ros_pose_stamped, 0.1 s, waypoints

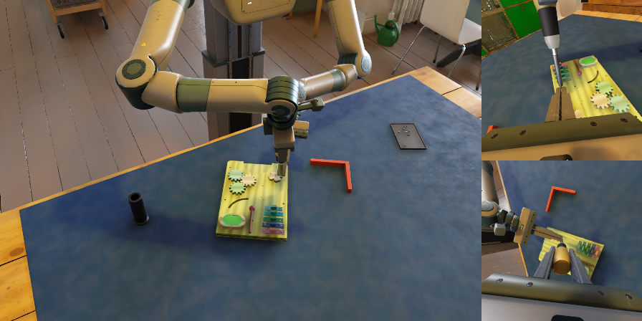R 557 -201 1005, -26 24 -94, 85 -39 -34, 34. L 501 -153 849, 60 -50 -62, -64 -76 -1, 2. Base. Camera 1206 -673 1736, -64 34 -69, 47 88 0
right_pose: {position: {x: 0.5567, y: -0.2012, z: 1.0049}, orientation: {x: -0.834, y: -0.522, z: 0.050, w: 0.173}}
right_gripper: {position: 0.0341}
left_pose: {position: {x: 0.5012, y: -0.1535, z: 0.8494}, orientation: {x: 0.846, y: -0.311, z: 0.409, w: 0.144}}
left_gripper: {position: 0.0018}
base: {forward: 0.0000, left: 0.0000, turn_left: 0.000}

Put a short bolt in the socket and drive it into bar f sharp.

right_pose: {position: {x: 0.5566, y: -0.2015, z: 1.0062}, orientation: {x: -0.836, y: -0.520, z: 0.047, w: 0.172}}
right_gripper: {position: 0.0003}
left_pose: {position: {x: 0.5011, y: -0.1541, z: 0.8493}, orientation: {x: 0.846, y: -0.312, z: 0.409, w: 0.144}}
left_gripper: {position: 0.0088}
base: {forward: -0.0001, left: -0.0001, turn_left: -0.001}
